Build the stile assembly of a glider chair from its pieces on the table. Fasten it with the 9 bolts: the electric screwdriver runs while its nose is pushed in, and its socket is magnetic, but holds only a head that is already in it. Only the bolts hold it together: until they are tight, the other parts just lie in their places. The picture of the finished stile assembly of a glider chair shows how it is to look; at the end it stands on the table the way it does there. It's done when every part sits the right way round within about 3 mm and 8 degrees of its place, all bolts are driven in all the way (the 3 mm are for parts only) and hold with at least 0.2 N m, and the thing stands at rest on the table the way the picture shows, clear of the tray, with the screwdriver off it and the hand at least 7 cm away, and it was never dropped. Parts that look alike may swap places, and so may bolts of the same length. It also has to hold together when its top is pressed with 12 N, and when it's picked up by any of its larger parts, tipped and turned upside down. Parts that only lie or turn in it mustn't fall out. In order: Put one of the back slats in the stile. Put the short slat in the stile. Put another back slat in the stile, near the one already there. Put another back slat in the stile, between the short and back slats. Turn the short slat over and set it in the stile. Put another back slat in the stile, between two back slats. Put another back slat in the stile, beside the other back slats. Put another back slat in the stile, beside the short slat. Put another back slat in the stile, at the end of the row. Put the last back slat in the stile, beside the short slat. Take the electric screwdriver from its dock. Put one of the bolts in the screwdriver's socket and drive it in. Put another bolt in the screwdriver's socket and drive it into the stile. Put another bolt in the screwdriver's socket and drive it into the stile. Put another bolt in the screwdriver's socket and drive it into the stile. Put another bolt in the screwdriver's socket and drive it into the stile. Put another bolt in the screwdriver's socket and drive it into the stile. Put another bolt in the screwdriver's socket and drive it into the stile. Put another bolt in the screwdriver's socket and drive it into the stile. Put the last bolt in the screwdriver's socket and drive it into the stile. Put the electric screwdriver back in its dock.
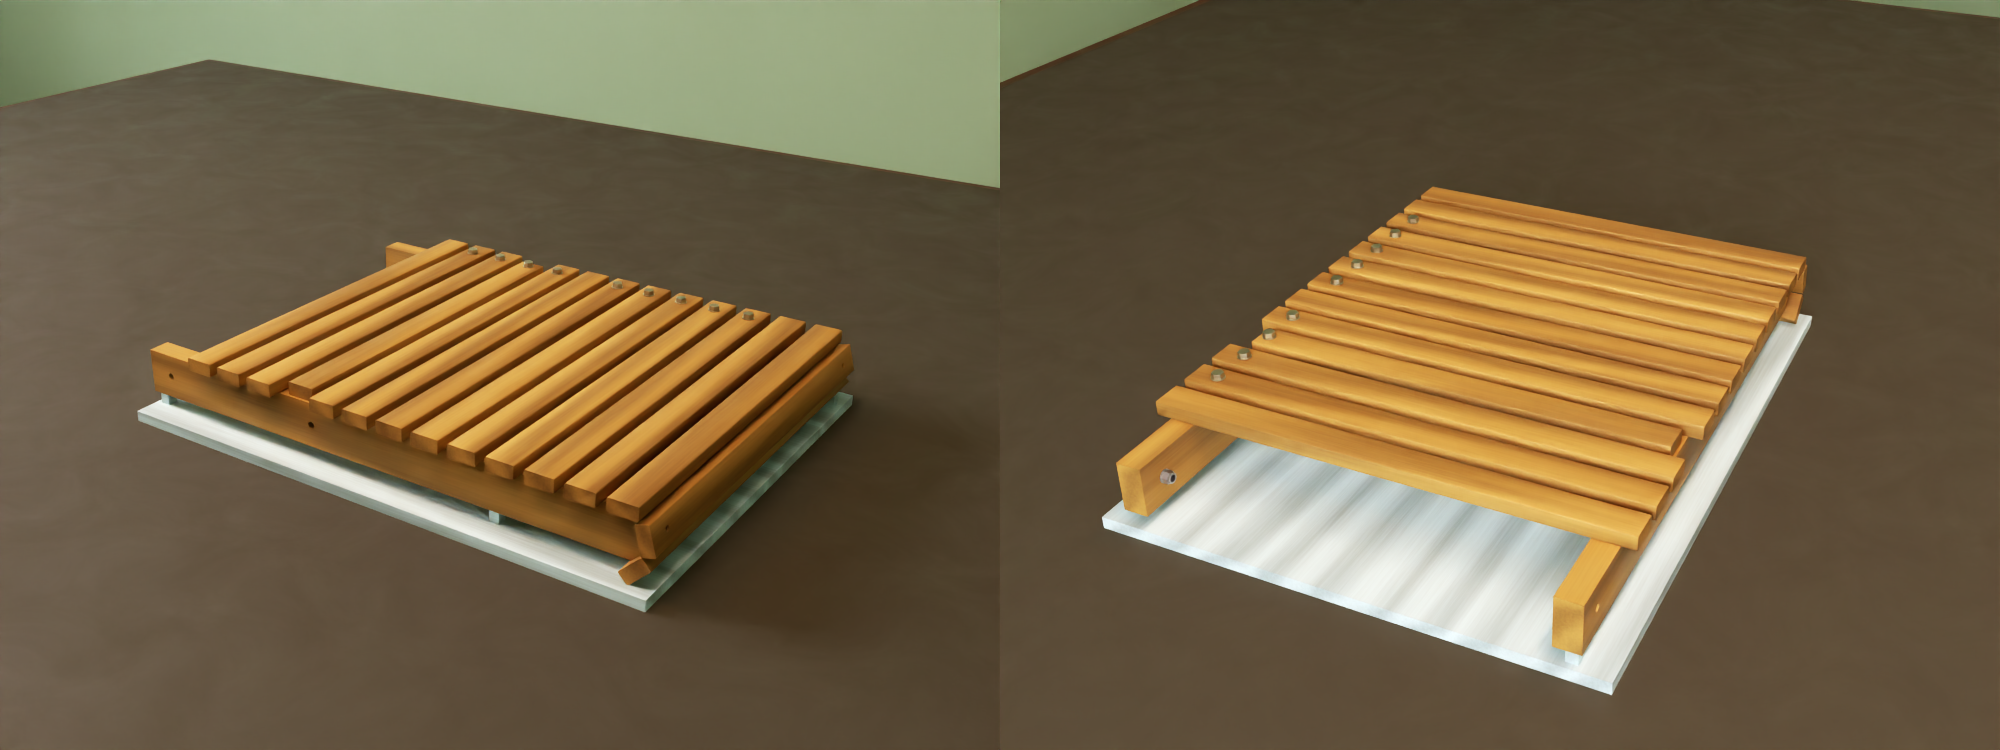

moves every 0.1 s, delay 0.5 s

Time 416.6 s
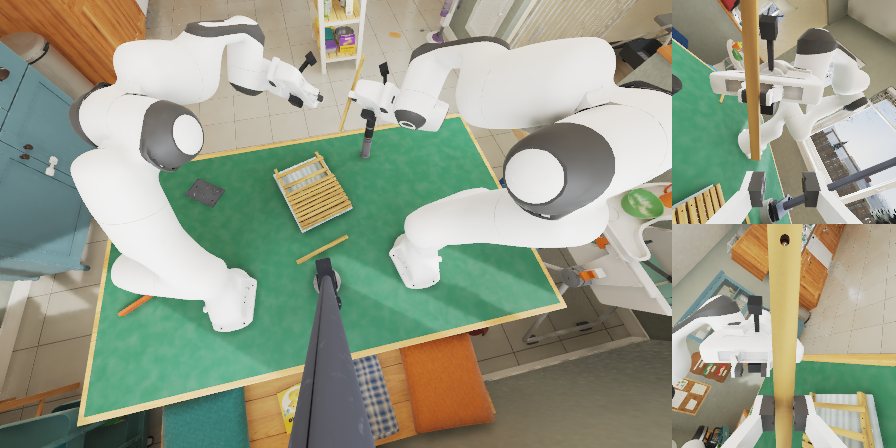C569 R508629411413509548533583544015e582558296 L488628408588500453476414456030e409581329

hold
R500500500
hold
hold
hold
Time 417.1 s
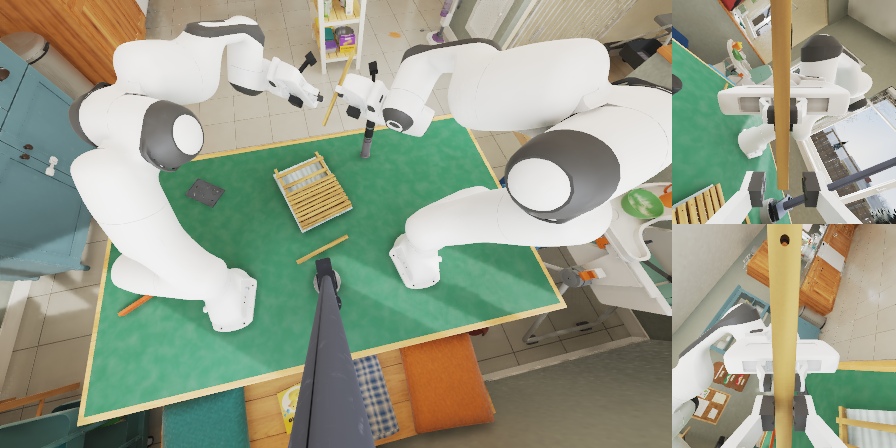C569 R501625409412502548525587543015e581558296 L488628408588500453476414456030e409581329

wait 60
L500500500500500500495
L504500498
L510500495
L515500492
L517500492
L515500493
L512500493
L508500496
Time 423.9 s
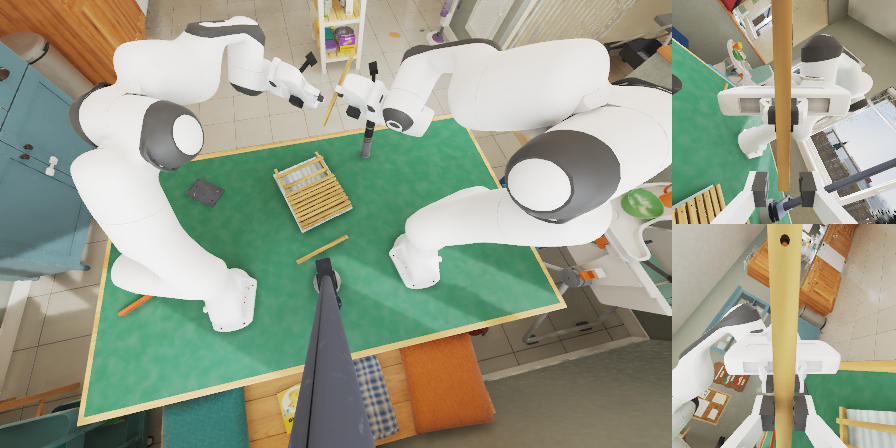C569 R501625409412501548525587543015e581558296 L490629407588500453476414456025e410581328

L507500497
L504500498
hold
hold
L500500500499499500475
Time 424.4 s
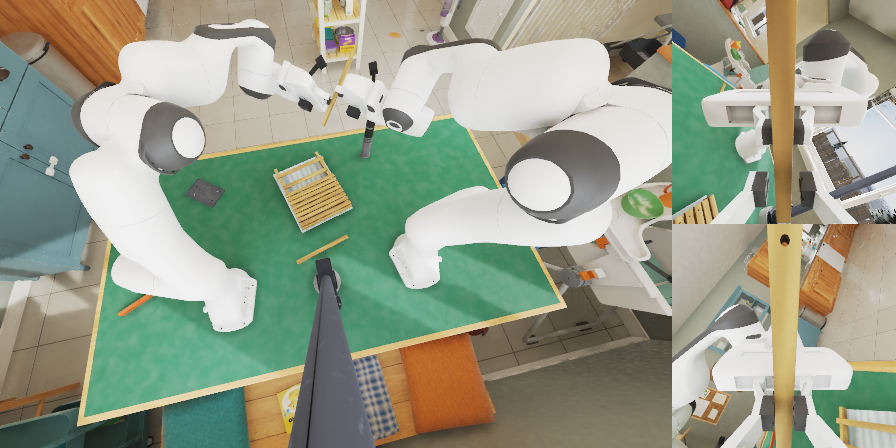C569 R501625409412501548525587543015e581558296 L497629403588500452476414456025e412579327

hold
L500500500500500500500
hold
hold
hold
hold
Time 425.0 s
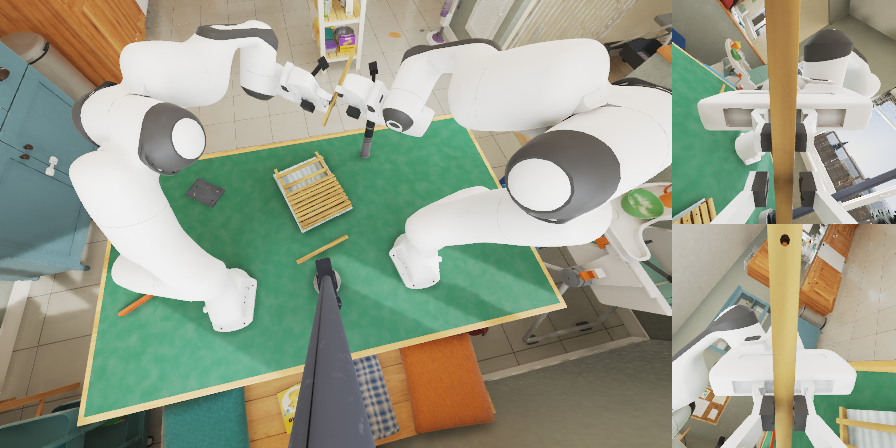C569 R501625409412501548525587543015e581558296 L498629402588499453476413456018e412579326

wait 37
R500500500500500500516
hold
hold
hold
R501500500
R506500497
R512500494
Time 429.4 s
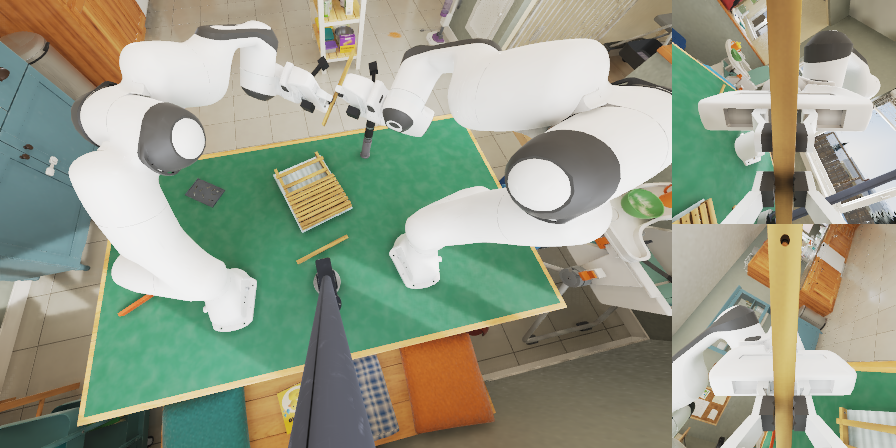C569 R501625409413501548525587543025e581558296 L498629403588499453476413456014e412579326

R520500491500499499500
R526502491500499498539
R533507496500498495500
R537513504501496491500 L500500500500500501500
R541518511501494488500 L498503499501500502500
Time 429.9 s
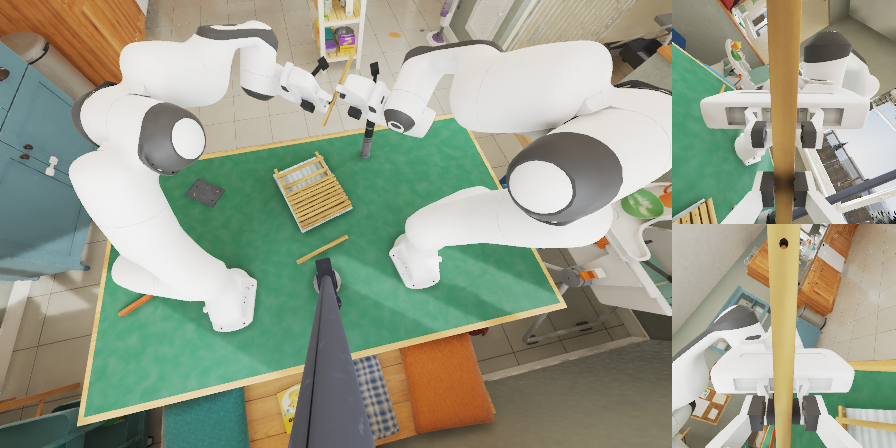C569 R503625408413501548525587543031e583558293 L498629403588499453476413456014e412579326

R544521515501494486500 L495508498503500504500
R547524515501493484500 L492514497505500508500
R547524514501492484500 L489519495507500512500
R548524513501492484500 L487524493508500514500
R548524512501492485500 L485527493509501515500
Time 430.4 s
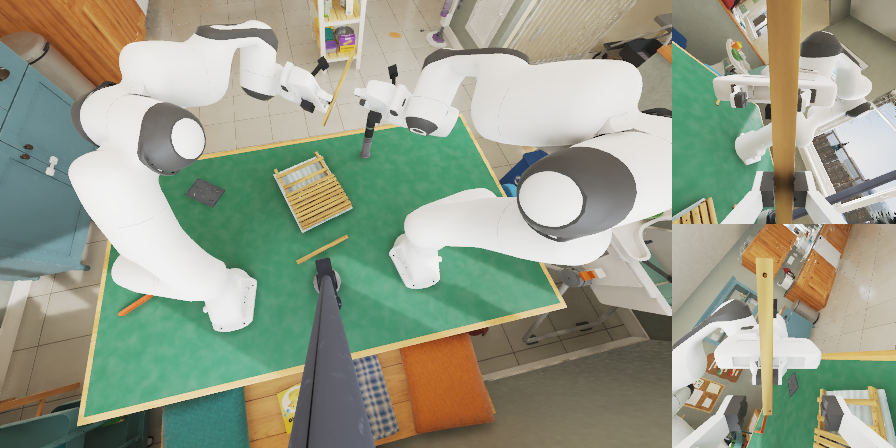C569 R521630408411511543533583546070e585559289 L498629402588501453477413456014e412579326

R548524509501491485500 L484528493509501516500
R548525506501490484500 L484528493510501517500
R548525504501490484500 L484529492510501517500
R548526502501490485500 L483528493510500517500
R549525499501489485500 L483528493510500517500
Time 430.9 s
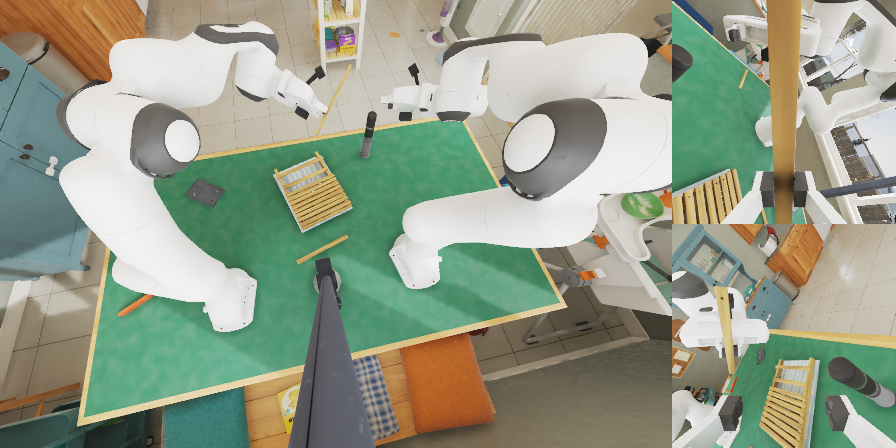C569 R546642415412536532548570554070e583557300 L491640400586525455495417445014e412575321

R549525497500488485500 L483528493510501517500
R549525495500488485500 L482528493509501517500
R548526493499488486500 L483528492509500517500
R547525491499487486500 L484528492510501517500
R546526488499487486500 L484528493510501517500
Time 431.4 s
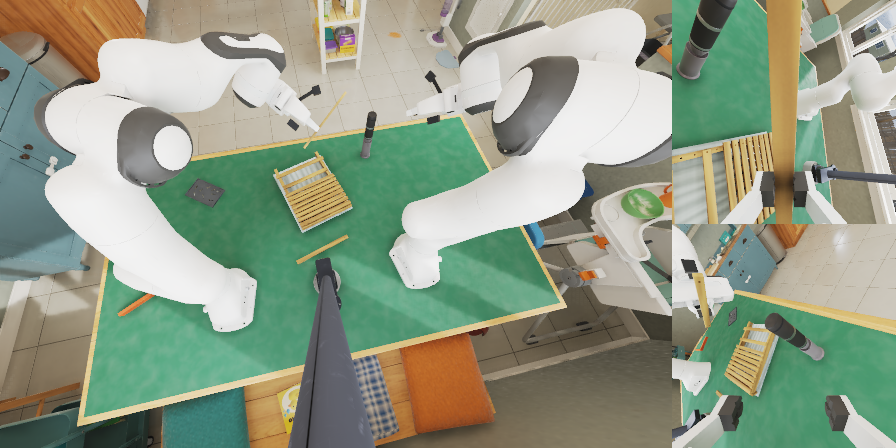C569 R572656416421559517554554565070e583557313 L482655396573556462518430431014e413570314

R547525486499487486500 L483528494509501517500
R546524484499486487500 L482528493509500517500
R545523483498486488500 L483528492509501517500
R544523480497486488500 L483527492509501517500
R543523478497486488500 L483528493509501517500
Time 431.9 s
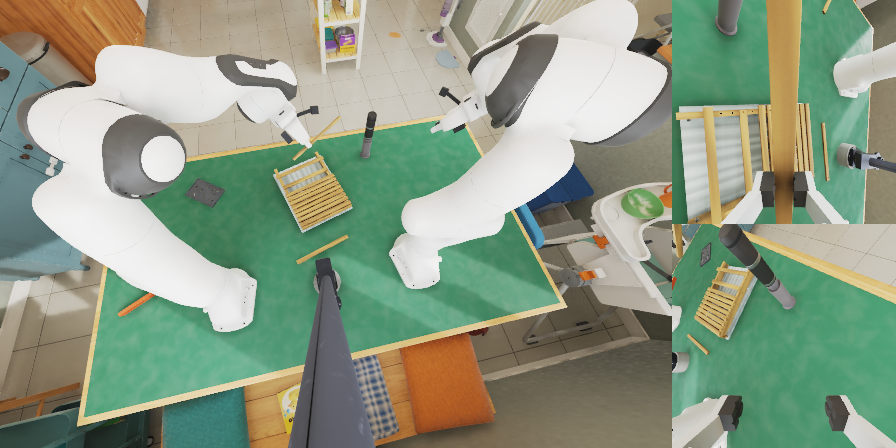C569 R598669411437577499549541577070e585559325 L473670392552581473535451420014e414567309

R543522476497486488500 L483527493509501517500
R542523474497487489500 L484527493508501516500e512503500
R541523473497487489500 L486525494507500514500
R541523471496486489500 L489524495506500510500
R539522470496486490500 L493524497505500507500
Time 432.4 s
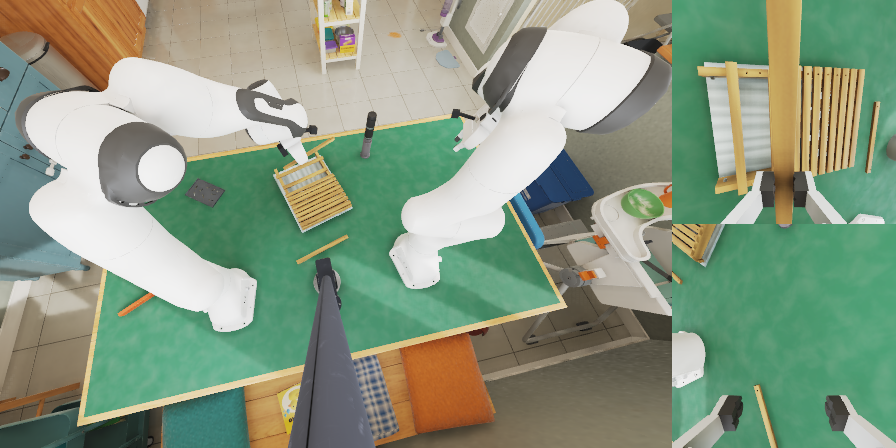C569 R623682401457589483536534587070e588562333 L463685389524596487545477413014e417566306

R538522470495487491500 L496525498502500505500
R535521472496488491500 L499524499
R527521479497491493500 L499520499
R518522486498494495500 L499515500
R509520493 L500508500
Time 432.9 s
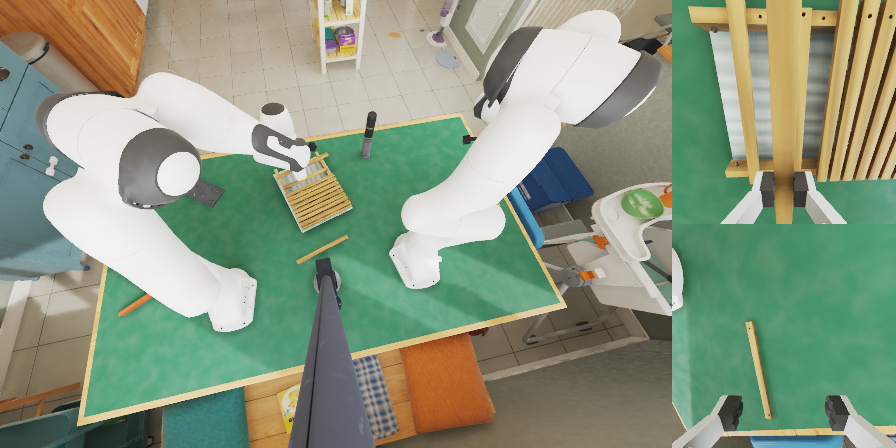C569 R645694385480593469520535591070e592565340 L457698386503600499547498412014e422569308

R502515499500499498500
R500508502
R499504501 L500500500
hold
hold
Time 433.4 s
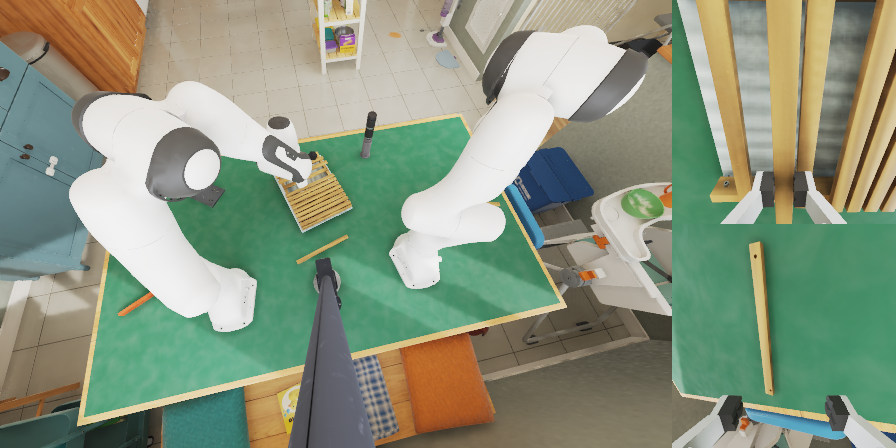C569 R658705374494592462511539592070e596570348 L456708386501600500547499412014e426573313

hold
hold
hold
hold
hold
hold
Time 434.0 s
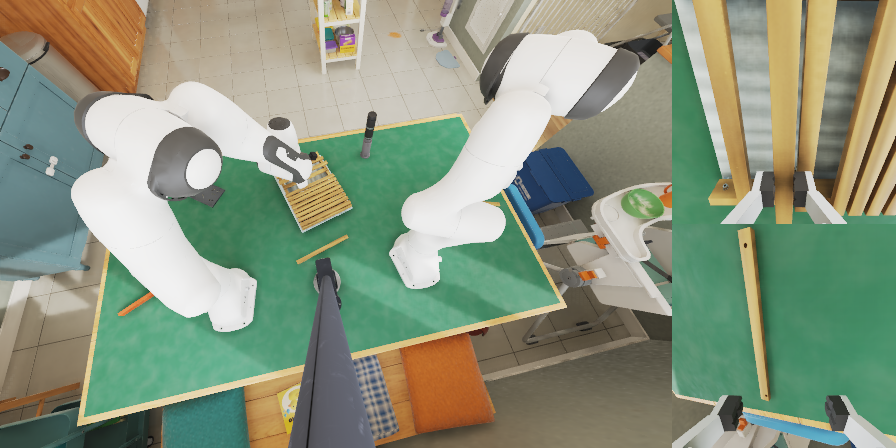C569 R658707375495592462511538592070e596571349 L456708386501600500547499412014e426573313

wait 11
L500503500501501500500
L500506500
L500507500
L500504500
L500502500
hold
hold
hold
hold
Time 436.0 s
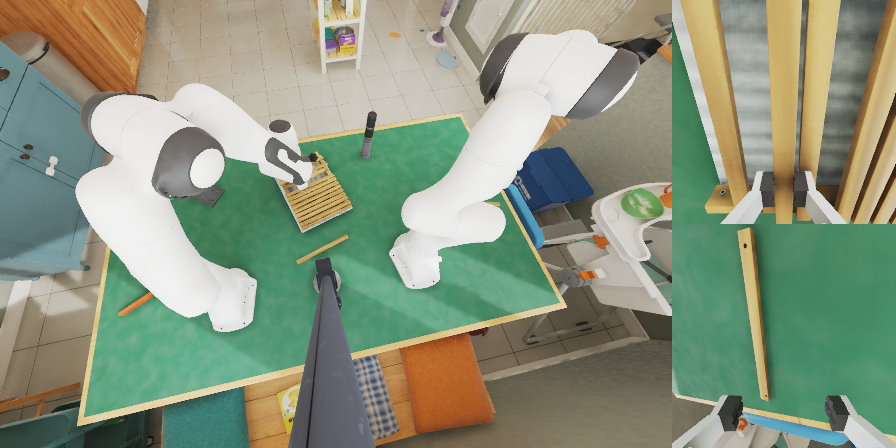C569 R658707375495592462511538592070e596571349 L456710386501600500546500411014e426574314

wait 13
L500500500500500500514
L500500500500500500505
hold
hold
hold
hold
hold
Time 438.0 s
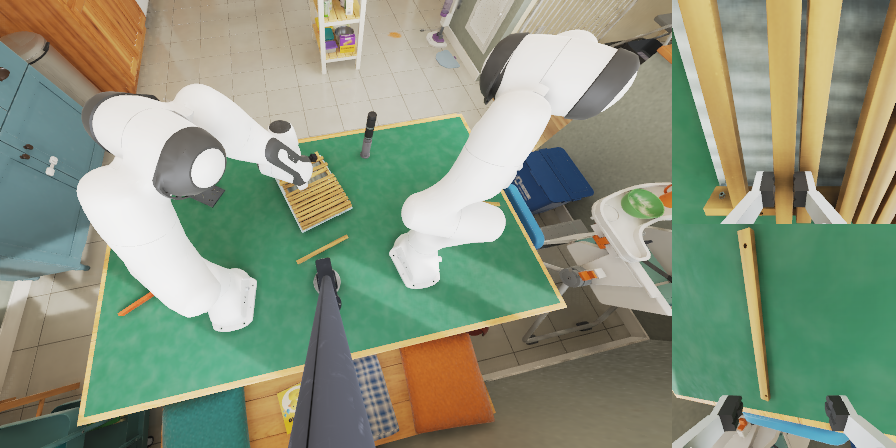C569 R658707375495592462511538592070e596571349 L456710386501600501546500411028e427574314

L500497500
L500494500500500500515
L499489500
L498485499
L497480499
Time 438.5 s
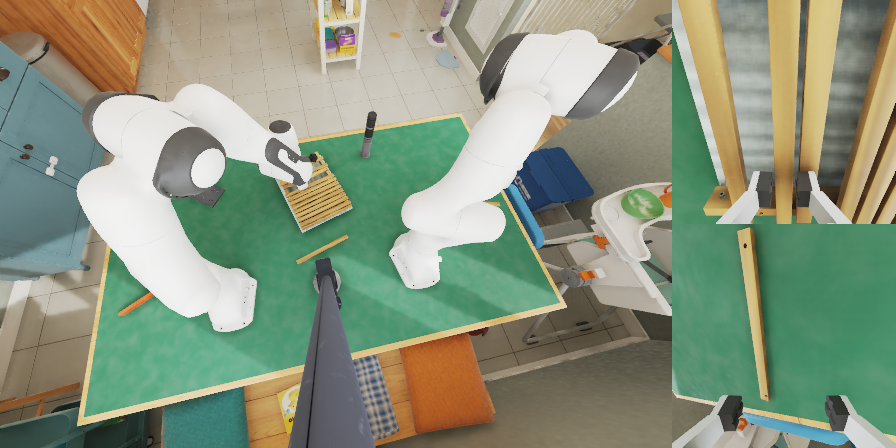C569 R658707375495592462511538592070e596571349 L456710386501600501546500411019e427574314

L497477498
L497479498
L498484499
L498491499
hold
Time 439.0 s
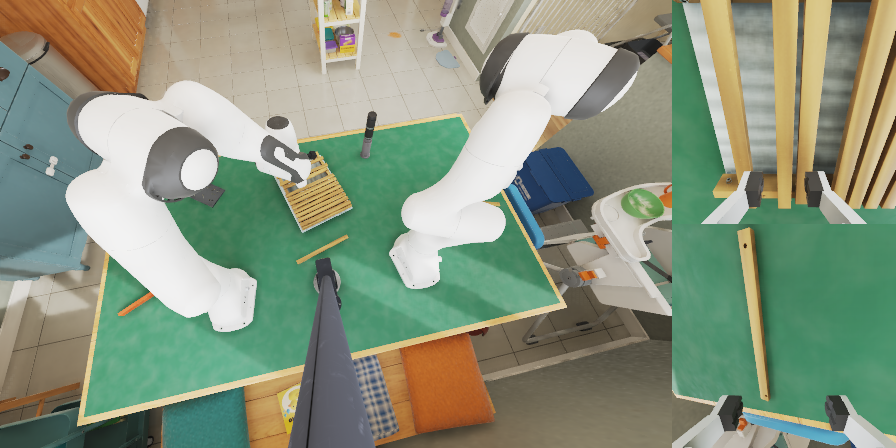C569 R658707375495592462511538592070e596571349 L455704385501600501546500411034e424571310

hold
hold
hold
hold
hold
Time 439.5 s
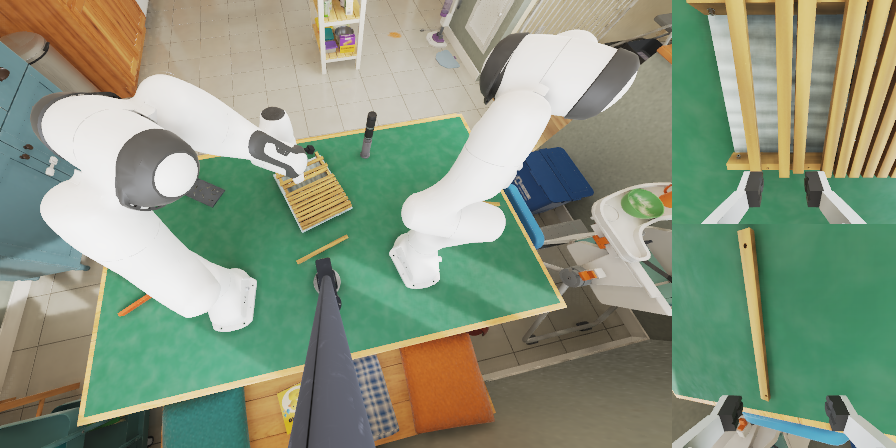C569 R658707375495592462511538592070e596571349 L454696385501600501546500411034e420567306

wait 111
R500500499501500500460
R498500497503500501460
R496501493506500502463
R494503487510500503500
R492504482514500504500
R490505479516500505500
R489506479517500505500
R490507481516501505500
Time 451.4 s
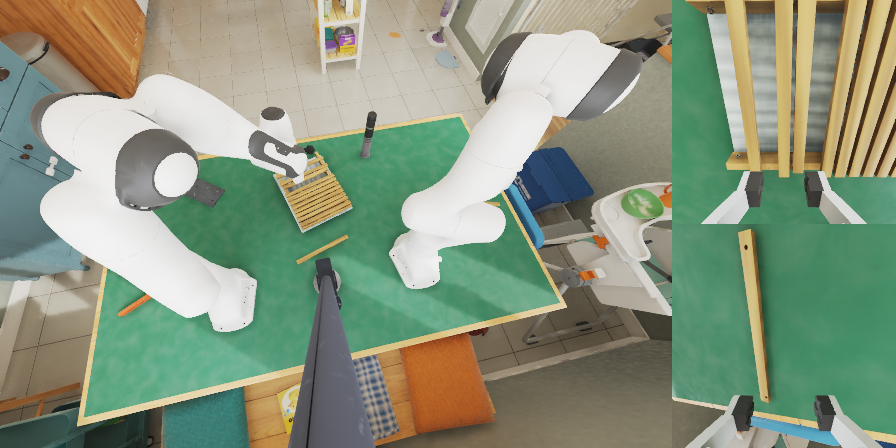C569 R657707374494594466510534593037e596570347 L454697385501600500546500411034e420567306

R492510484513501504500
R495516489508500502500
R497521493504500501500
R499519497
R500514500
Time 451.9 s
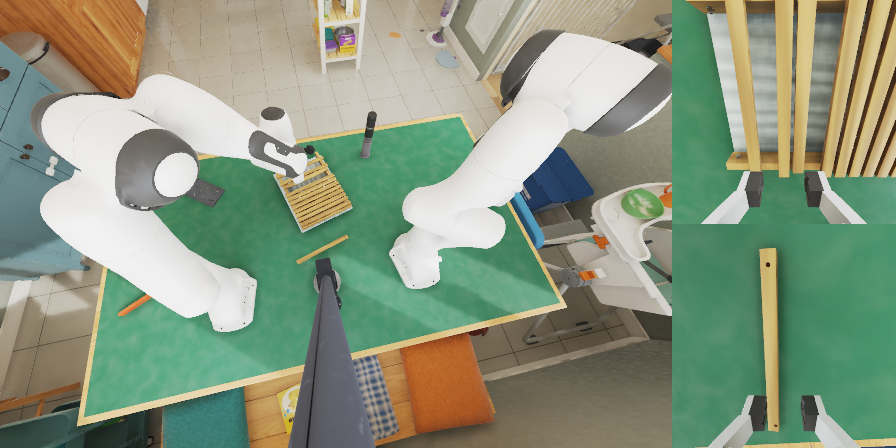C569 R652710363486599494508507599028e600565336 L454697385501600500546500411034e420567306

R500510501
R500508500
hold
R500501500
R500500500500500500472
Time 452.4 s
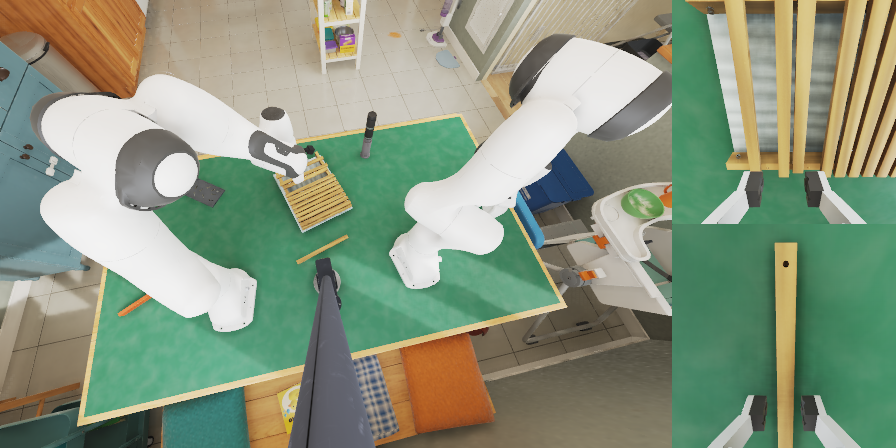C569 R651718360484599502509499600028e606569340 L454697385501600501546500411034e420567306

hold
hold
hold
hold
hold
hold
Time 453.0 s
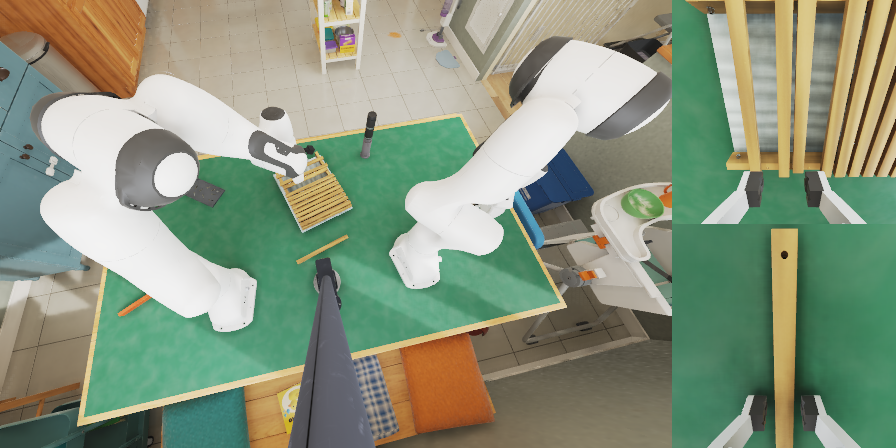C569 R651721360484599502509500600028e608571341 L454697385501600501546500411034e420567306

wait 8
R500499500 L500499500500500500496
R500493500 L501497501500501498500
R500486500 L503493503500501495500
R500479501 L506487505499500491500
R497476503500501501500 L509482507498501488500
R492476510500501503500 L510478509498501485500
R485478517501502505500 L512476509498501483500
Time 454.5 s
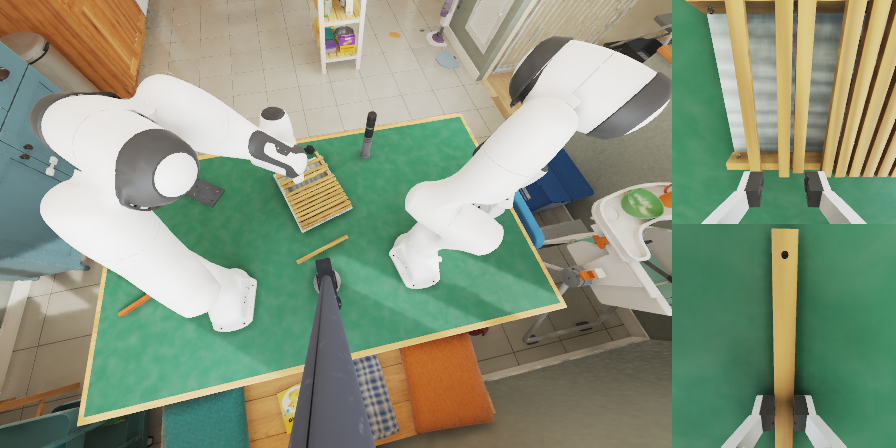C569 R651720360484599502509500600014e607570341 L454696385501600500546500411030e420567306

R477479526501503508500 L512474509498501482500
R472479533501504510500 L512474509497501481500
R468480537501504511500 L512474510497501481500
R466480538502504512500 L513475510498501481500
R465479537502504513500 L512475509498501482500
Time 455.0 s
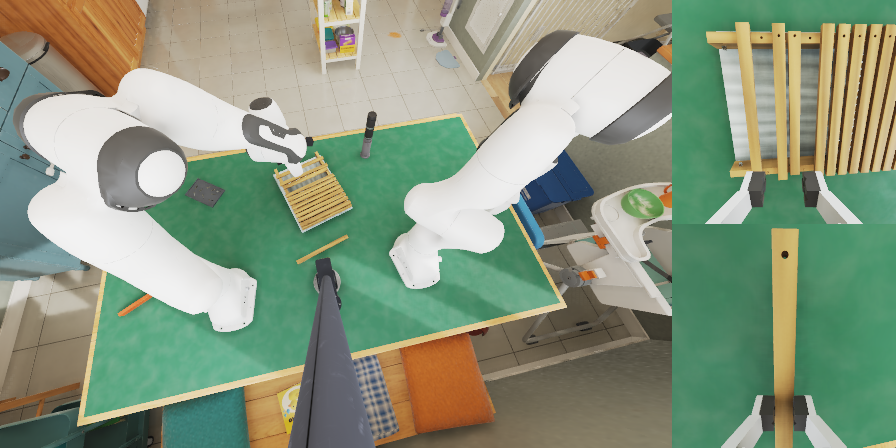C569 R648709363482598502510500599014e599563331 L459688388522598498543489410030e415565304

R464478535501505513500 L512475508497501482500
R463477535501505513500 L512474509498501481500
R462477534501504513500 L512474509498501481500
R460477532501504513500 L512474509498501481500
R460476529501505513500 L512474509497500481500
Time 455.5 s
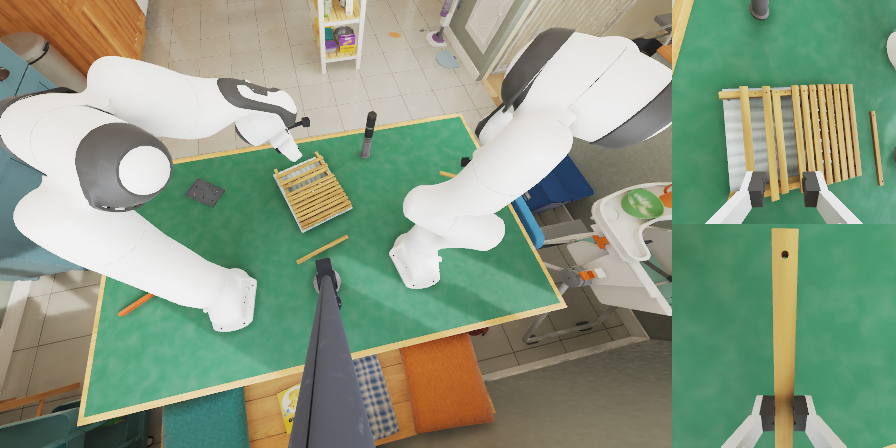C569 R632698381465593506518500598014e592561327 L465674393553585493534472410030e412564303

R459475528501505514500 L511474508497500481500
R458475527500505515500 L512474508498501481500
R456475525500504515500 L512474509498501481500
R456474522500504514500 L511475509498501481500
R455474520500504515500 L510474510498500481500
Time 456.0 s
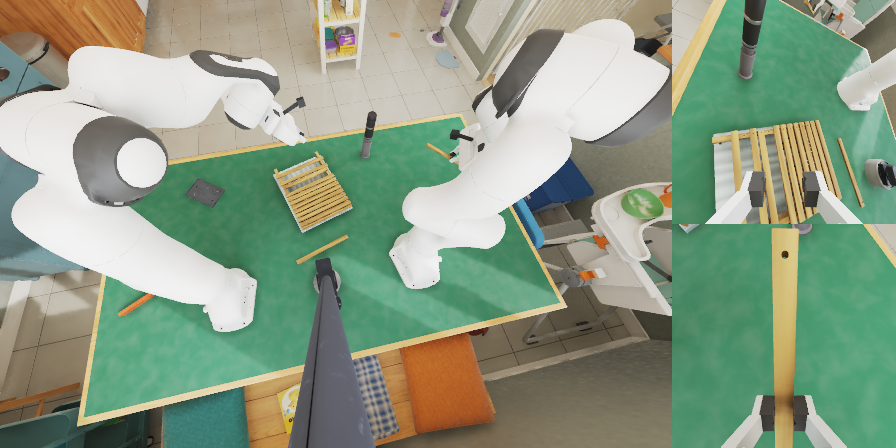C569 R612686398446583510526505596014e588559325 L472660398578562489520459411030e409565305

R455474518500504515500 L510474509498500481500
R454474516499504515500 L510475508498501482500
R454474514499504515500 L511476508498501483500
R453474511499504516500 L515482506498500486500e505506509
R452473508499503516500 L518487503498500490500
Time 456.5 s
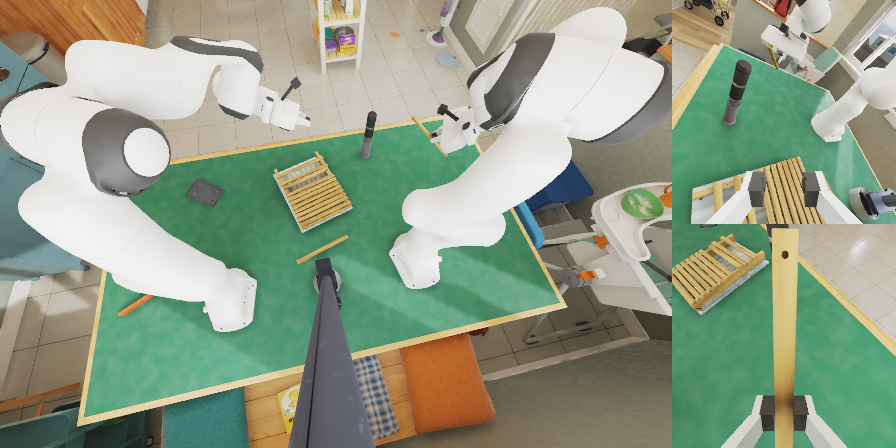C569 R589673411428568515532513594014e584558324 L478645403594532487504452412030e408567310

R452473506499503515500 L518494499499500494500
R452473505498503515500 L514499499
R452473502498503515500 L509501499
R452474498498502515500
R452474496499502515500
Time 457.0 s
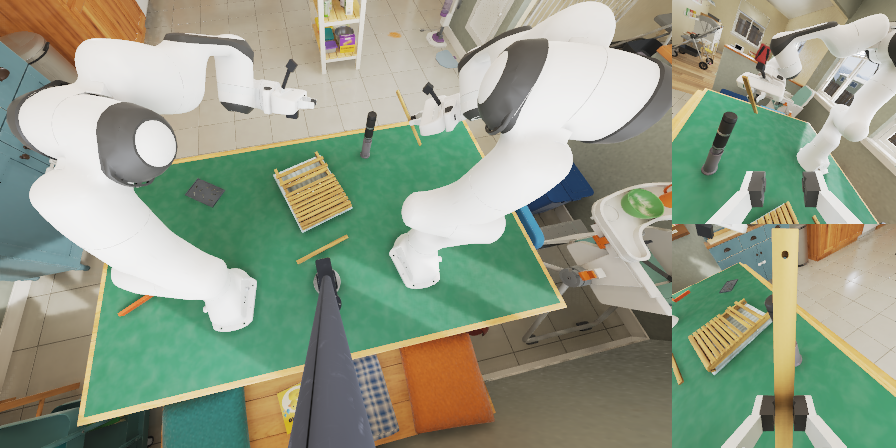C569 R565659418414547519533524591014e580558321 L485633407599504486489451414030e409570315

R452475494498502515500
R452475491498502515500
R453476489498501514500
R455476488498501514500
R457477488498501513500
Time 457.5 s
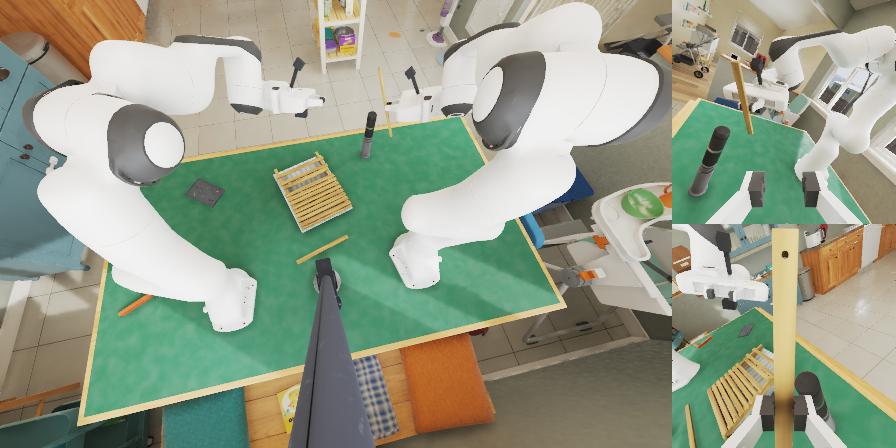C569 R539645419405524521529536589014e577557315 L490632407599500486488451414030e410570315

R463480489499501512500
R469484490499500510500
R478489493499500507500
R486492495499501504500
R494496497
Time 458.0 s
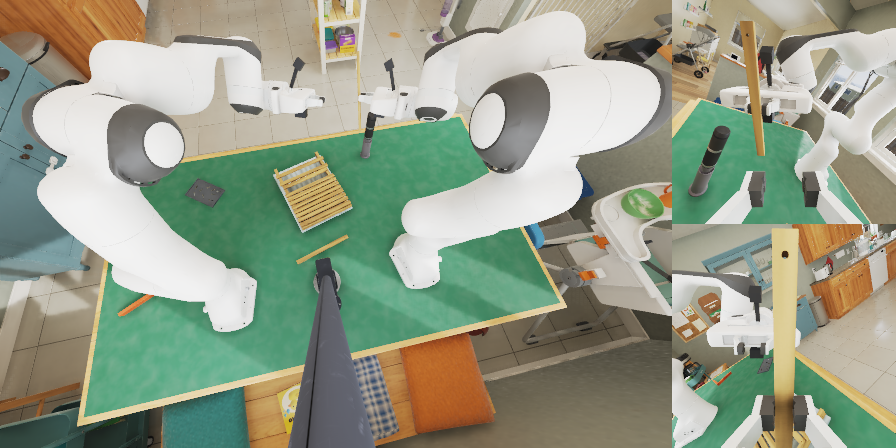C569 R515632414403500523520546586014e574557308 L490632406599500486488451414030e410570315

R498499499500500501500
hold
hold
hold
R500500500
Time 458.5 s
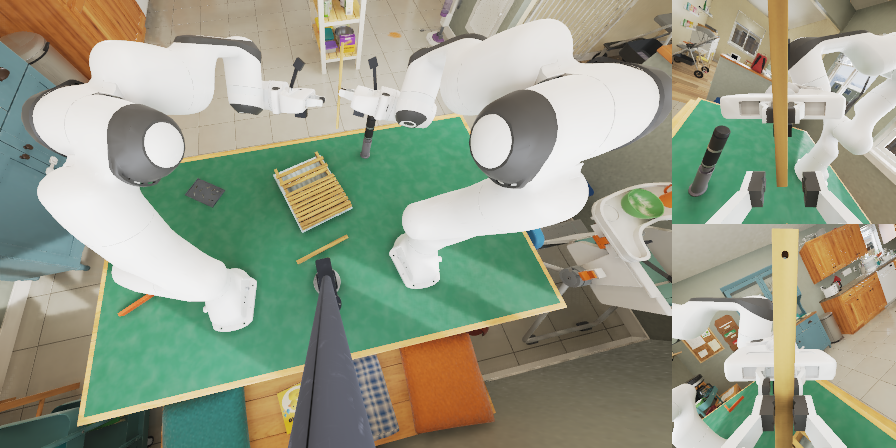C569 R502625409404487524514550585014e573557306 L490632406599500486488451414030e410570315

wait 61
L500500500499500500495
L504500499
L510500499
L517500498
L519500498
L517499498
L513499498
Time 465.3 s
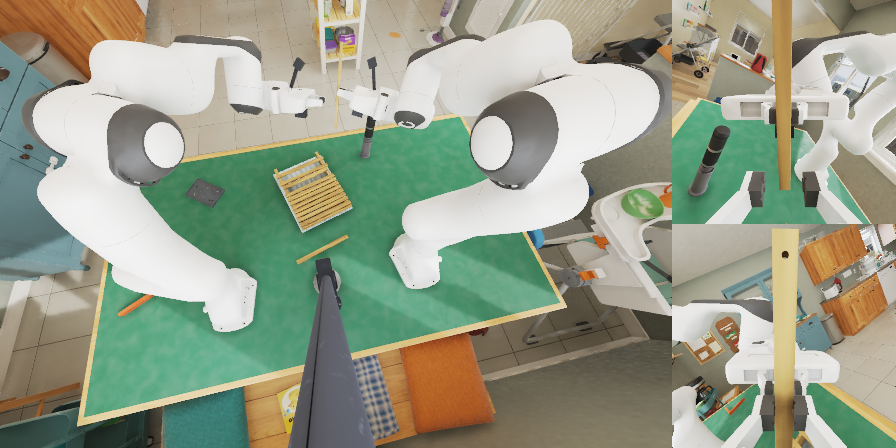C569 R502625409404487523514550585014e573557306 L490632407599500486488450414030e410570315

L510500498
L508500498
L504500499
hold
L500500500
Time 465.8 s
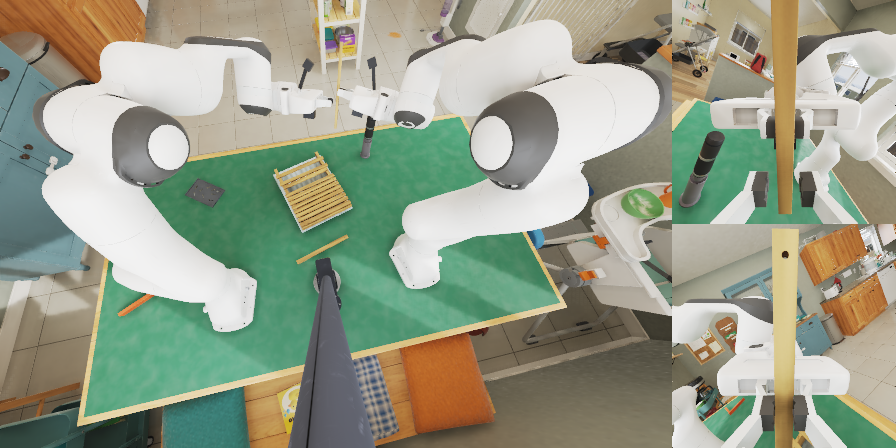C569 R502625409404487523514550585014e573557306 L498632406599500486488450414025e412571316

L500500500500500500475
hold
hold
hold
hold
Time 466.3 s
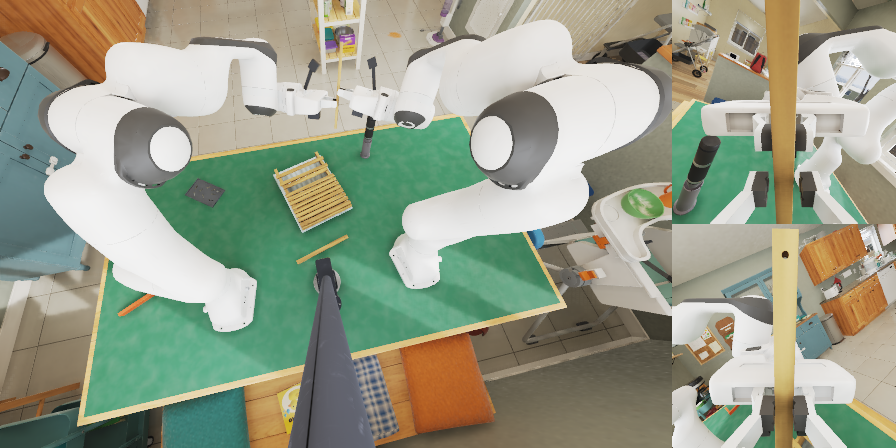C569 R502625409404487523514550585014e573557306 L501632405599500486488450414025e413571316

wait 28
R500500500500500500516
hold
hold
hold
hold
hold
R501500500
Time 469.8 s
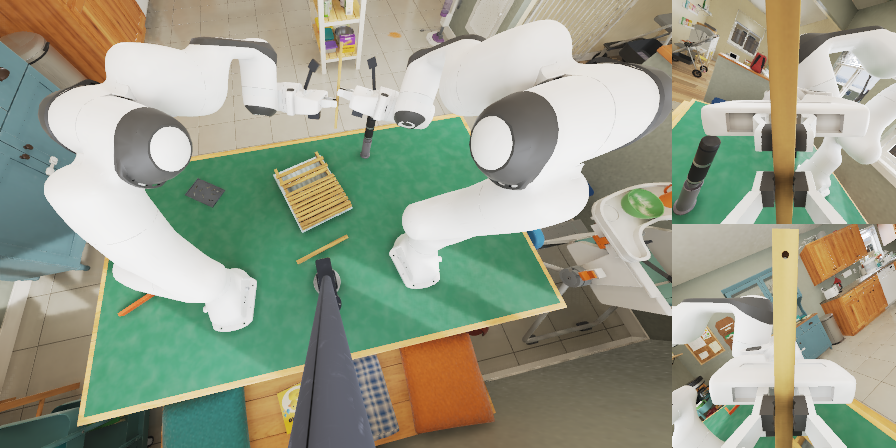C569 R502625409404487523514550585016e573557306 L501632405599500486488450414014e413571316

R506501498
R512501497
R519502496
R523503495
R519503496
R513502498
R506501498 L498503500500500503500
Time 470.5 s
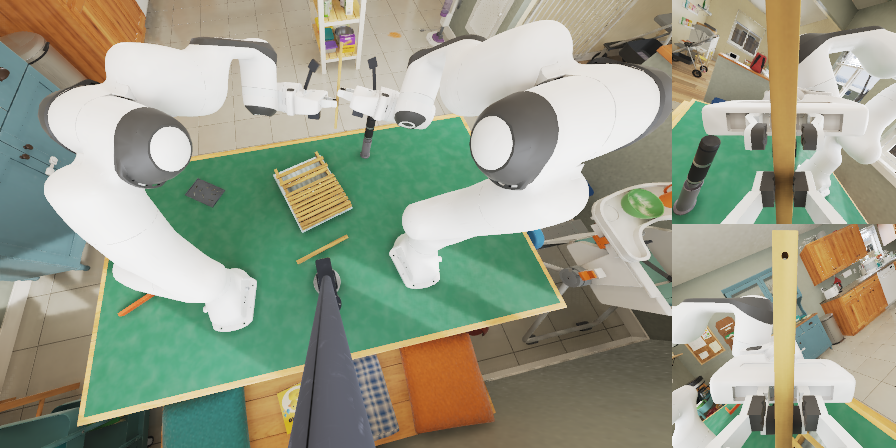C569 R503625409404487524514550585030e573557305 L501632405599500486488450414014e413571316

R502500499 L495508499500500506500
L490514497501500510500
L486519495501500513500
L484522494502500516500
L483526494502500518500
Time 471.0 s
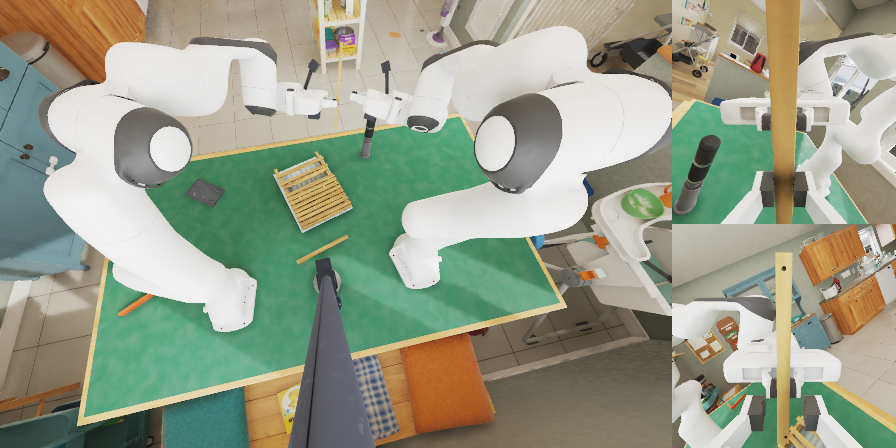C569 R512626407404487524514550585030e575557303 L501632405599500486488450414014e413571316

L482527493502500519500
L481528493501500520500
L481526494501500520500
L481527494502500519500
L481527494502499519500
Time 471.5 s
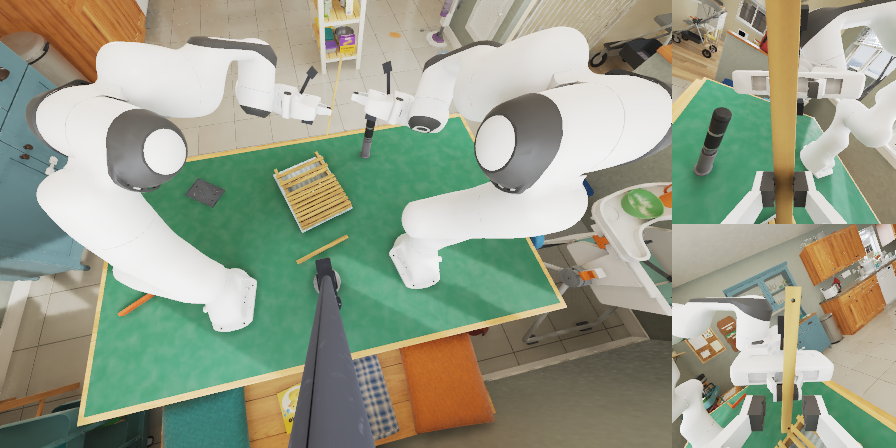C569 R513626407404487523514550585030e575557303 L494642403597522487499450413014e412568312

L481527494502499519500
L481526494502500520500
L480526494502499520500
L481526494502499519500
L482527494502499519500
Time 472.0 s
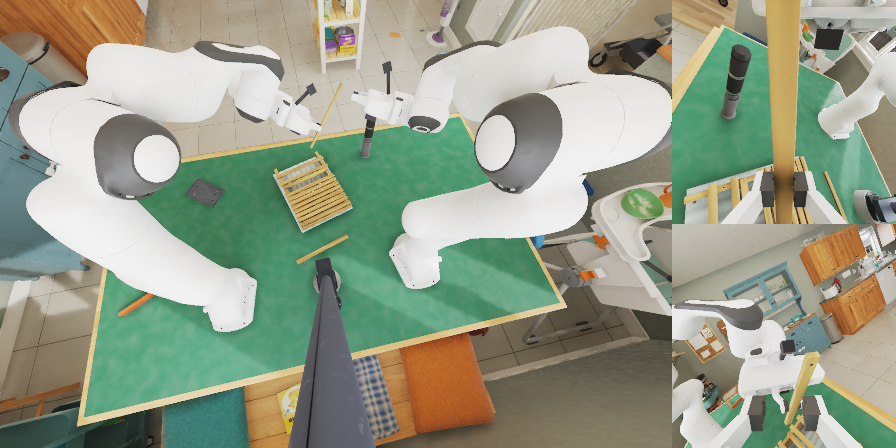C569 R512626407404487523514550585030e575557303 L484656399583554488516456412014e412566308

L481527494502499519500
L480527494502499519500
L479526494502499519500
L480527493502499519500
L480526494502499519500
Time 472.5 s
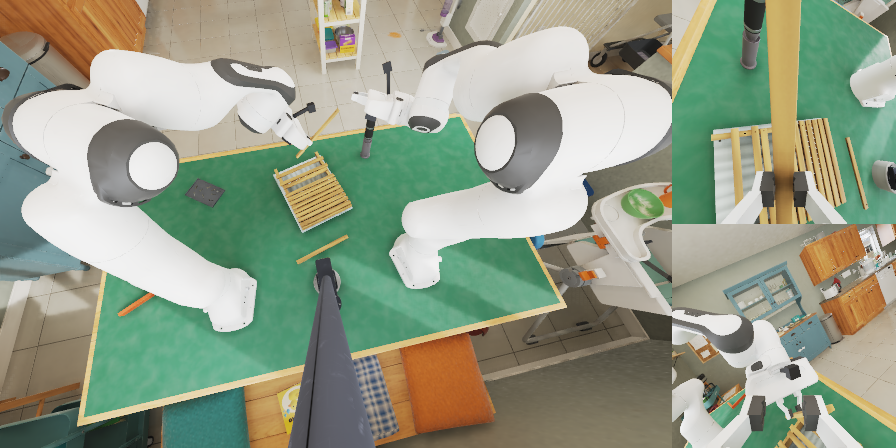C569 R512626407404487523514550585030e575557303 L474670396560580492532467411014e414565306

L481526494502499519500
L482525494502499518500
L485524495502500515500
L487524496502500512500
L491524497501500509500
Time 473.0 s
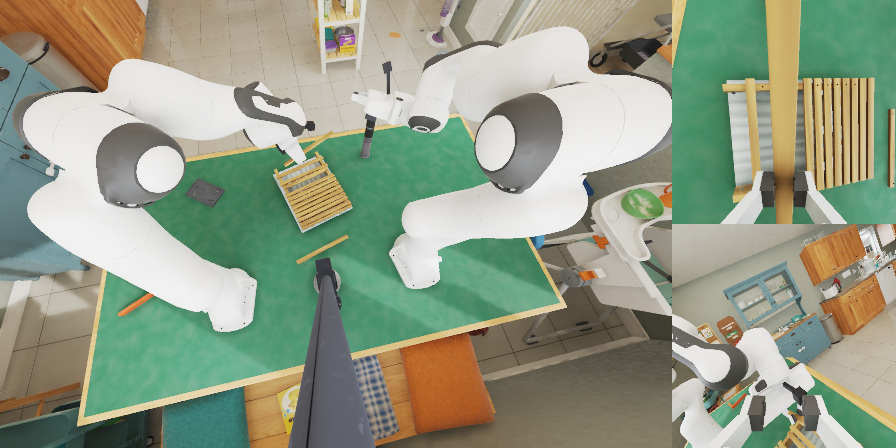C569 R512626407404487523514550585030e575557303 L463684393530595496542483411014e417566306

L495524498e514510510
L498524499500499502500
L500520499
L501514500
L501507500
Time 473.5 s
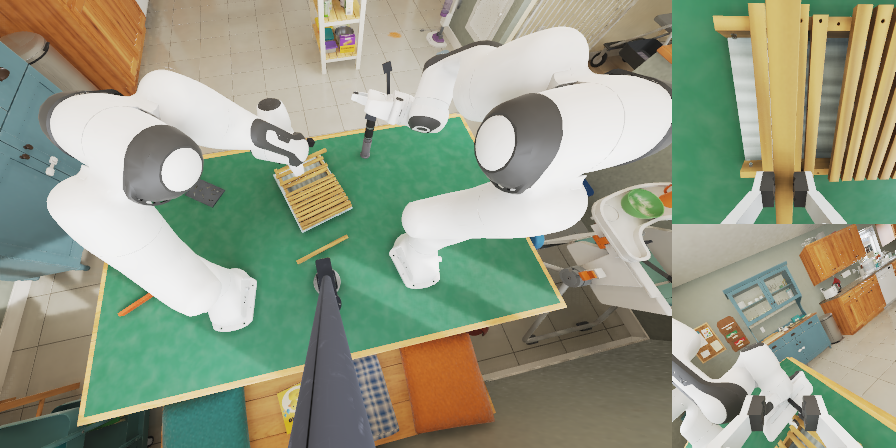C569 R512626407404487523514550585030e575557303 L454697391503600500546498411014e422570310

hold
hold
hold
hold
hold
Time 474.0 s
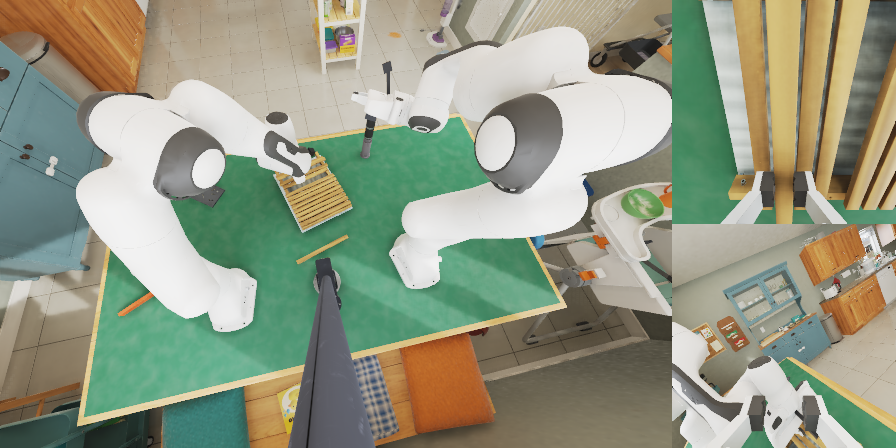C569 R512626407404487523514550585030e575557303 L454707390500600500546500411014e427574314

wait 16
L499502501
L499505501500500499500
L499507500
L500506500
L500503500
hold
hold
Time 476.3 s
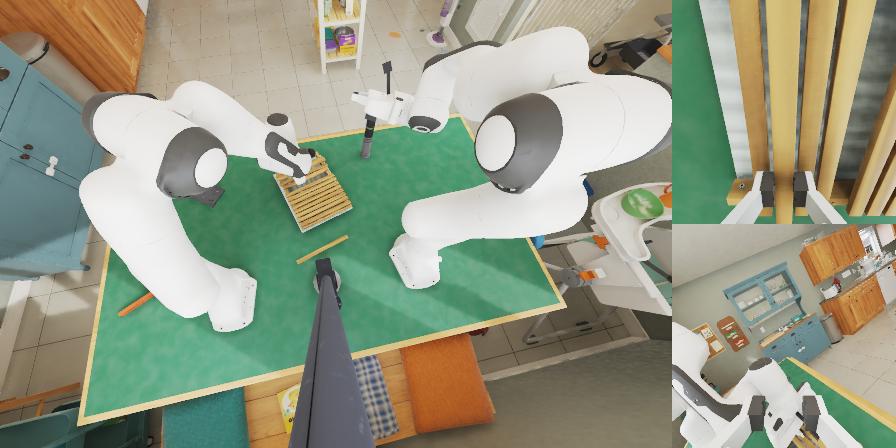C569 R512626407404487523514550585030e575557303 L454709390500600500546500411014e427575315

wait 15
L500500500500500500514
L500500500500500500505
hold
hold
hold
hold
